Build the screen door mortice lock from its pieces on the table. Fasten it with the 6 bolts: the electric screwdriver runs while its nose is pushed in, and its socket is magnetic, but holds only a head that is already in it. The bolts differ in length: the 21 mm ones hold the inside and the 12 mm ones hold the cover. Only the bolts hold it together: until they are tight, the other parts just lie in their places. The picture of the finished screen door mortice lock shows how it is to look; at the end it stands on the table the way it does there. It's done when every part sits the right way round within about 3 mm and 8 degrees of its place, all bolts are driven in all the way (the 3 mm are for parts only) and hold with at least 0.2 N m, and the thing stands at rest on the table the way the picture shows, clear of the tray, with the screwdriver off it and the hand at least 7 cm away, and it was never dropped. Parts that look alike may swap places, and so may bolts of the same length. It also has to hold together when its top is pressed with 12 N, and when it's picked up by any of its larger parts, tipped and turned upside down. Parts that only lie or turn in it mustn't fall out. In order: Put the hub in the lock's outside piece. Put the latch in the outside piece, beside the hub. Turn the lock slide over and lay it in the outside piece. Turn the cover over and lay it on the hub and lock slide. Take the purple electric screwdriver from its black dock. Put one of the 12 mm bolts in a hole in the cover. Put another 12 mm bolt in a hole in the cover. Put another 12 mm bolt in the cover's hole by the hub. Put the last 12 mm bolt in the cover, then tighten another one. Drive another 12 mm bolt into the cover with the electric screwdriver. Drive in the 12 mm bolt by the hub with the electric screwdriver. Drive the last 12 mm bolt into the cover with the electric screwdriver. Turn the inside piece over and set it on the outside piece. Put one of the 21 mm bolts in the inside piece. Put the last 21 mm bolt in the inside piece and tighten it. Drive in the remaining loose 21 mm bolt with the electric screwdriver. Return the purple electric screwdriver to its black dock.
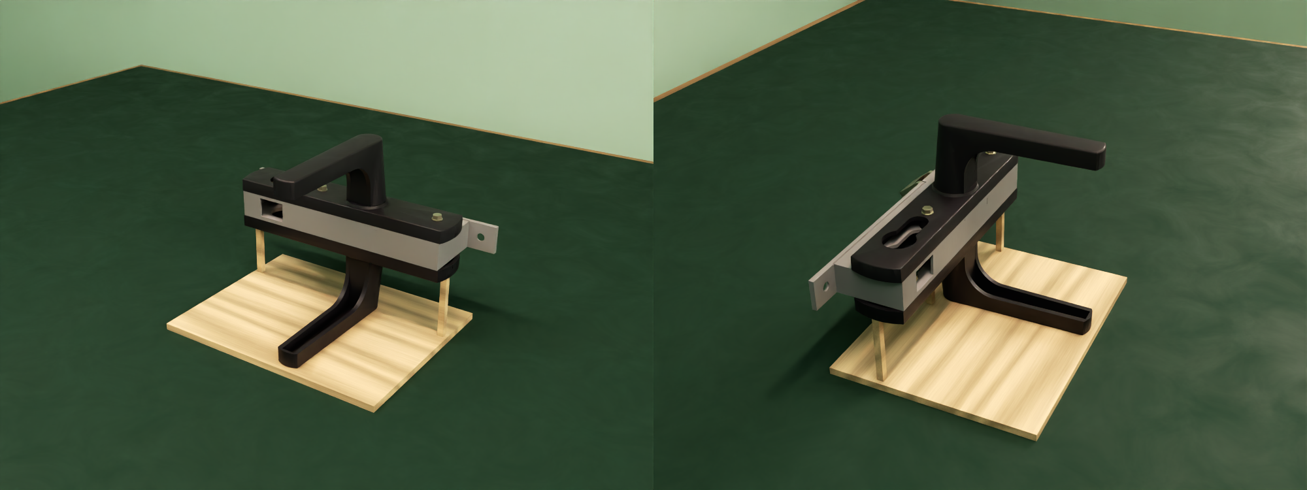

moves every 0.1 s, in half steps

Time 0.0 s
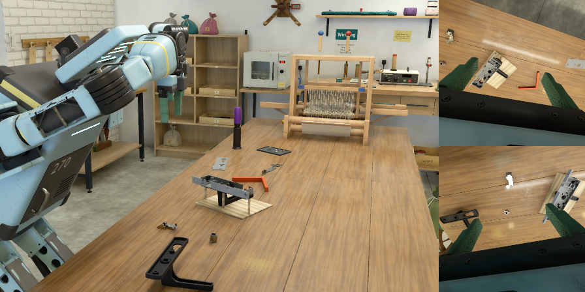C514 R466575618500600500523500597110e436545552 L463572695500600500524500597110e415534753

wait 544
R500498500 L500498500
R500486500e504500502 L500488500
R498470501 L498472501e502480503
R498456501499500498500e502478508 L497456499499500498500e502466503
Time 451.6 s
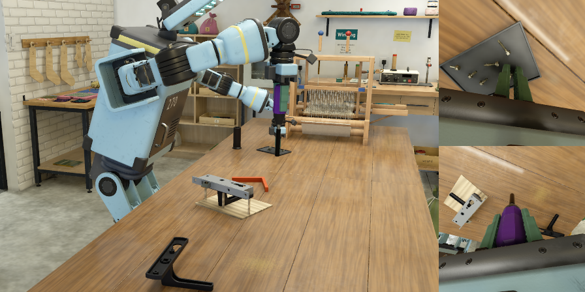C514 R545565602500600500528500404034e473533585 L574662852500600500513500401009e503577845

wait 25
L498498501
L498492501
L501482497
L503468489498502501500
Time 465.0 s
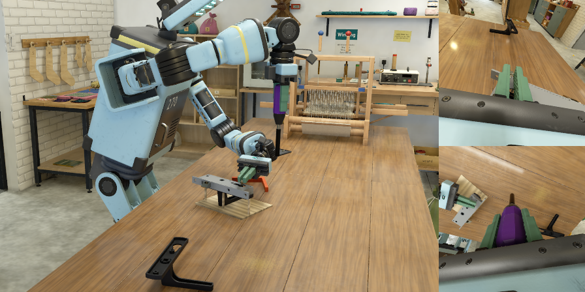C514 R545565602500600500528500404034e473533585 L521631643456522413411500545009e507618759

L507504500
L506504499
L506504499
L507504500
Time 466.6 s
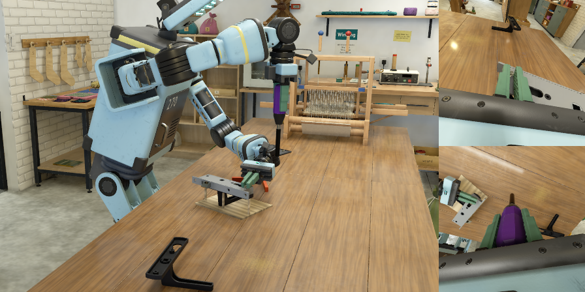C514 R545565602500600500528500404034e473533585 L524636643456522413411500545009e507617756

L500500500
hold
hold
hold
hold
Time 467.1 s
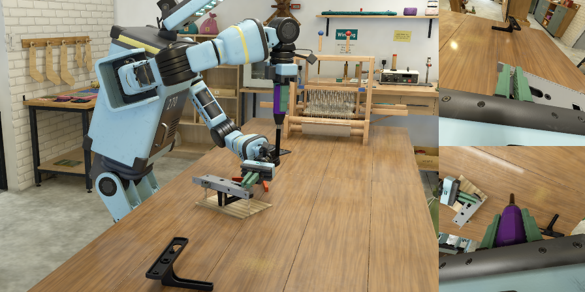C514 R545565602500600500528500404034e473533585 L524636643456522413411500545009e508617757

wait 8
L500500500500500500515
L500500500500500500509
hold
hold
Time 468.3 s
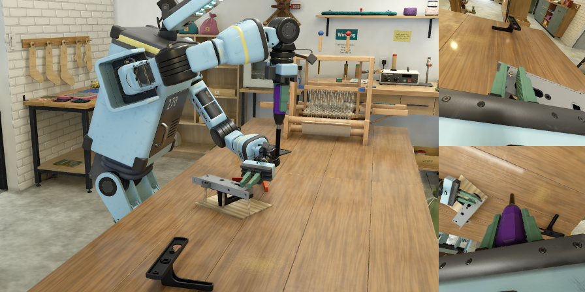C514 R545565602500600500528500404034e473533585 L524636643456522413411500545018e508617757

hold
hold
hold
hold
L498500501
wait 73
L501498502
L502492503
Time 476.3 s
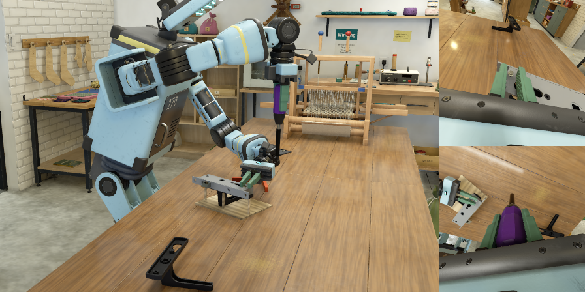C514 R545565602500600500528500404034e473533585 L523635643456522413411500545018e507617757

L504484511
L508476521504500502500
L512470535509498507525
L516466554514494515500
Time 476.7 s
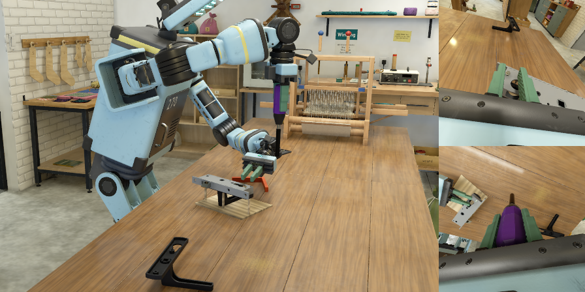C514 R545565602500600500528500404034e473533585 L526630649456524413410495544030e510617762

L519468570522490524500
L519480586531488533500
L518492596537484539500
L519500603540480544500
